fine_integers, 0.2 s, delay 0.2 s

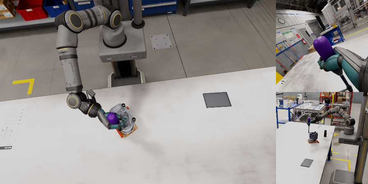R 608 46 268, -7 97 -22, 100 7 -4, 0, tips 13 46 100, 19 48 102, 4 38 100. Base. Camera 801 108 870, -46 0 -89, 9 100 -4
60756,4642,26777,-13315,-13740,-10168,0,1289,4554,9969,1876,4761,10247,377,3763,10028,0,0,0

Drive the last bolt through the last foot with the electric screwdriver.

60818,4615,27103,-13290,-13628,-10196,0,1835,7256,8076,1659,2953,9314,415,3421,9878,1,-3,0
